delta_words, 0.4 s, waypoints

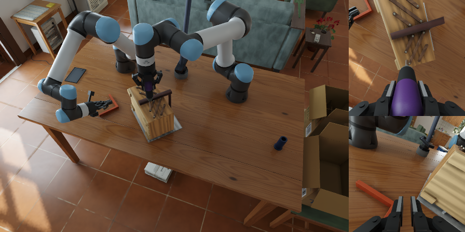R -395 1057 896, 63 40 67, 78 -36 -52, 12. L -115 765 748, -1 100 0, 98 1 18, 35. Camera 1169, 0 80 60, 100 0 0

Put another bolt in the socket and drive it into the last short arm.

R left 50 away 70 tipnear 12 ccw 12 tipleft 1 L right 48 down 4 near 2 tipaway 0 close 10
